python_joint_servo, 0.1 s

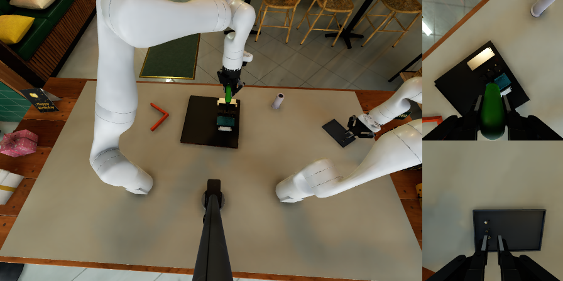R joints -67 42 -25 102 23 41 154, 357 -678 56, 2 2 -100, 84 55 3, 15. L joints 42 36 -3 73 2 69 -6, 457 -50 215, 2 -2 -100, -62 -79 1, 32. Camera -97 3 805, 45 2 -89, 5 -100 0
right.servo_j([-1.173, 0.736, -0.439, 1.787, 0.397, 0.709, 2.682])
right.gripper.move(0.015)
left.servo_j([0.733, 0.626, -0.047, 1.282, 0.028, 1.212, -0.111])
left.gripper.move(0.032)

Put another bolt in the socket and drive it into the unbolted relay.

right.servo_j([-1.139, 0.752, -0.403, 1.768, 0.428, 0.707, 2.655])
left.servo_j([0.733, 0.625, -0.047, 1.280, 0.028, 1.214, -0.110])
left.gripper.move(0.022)
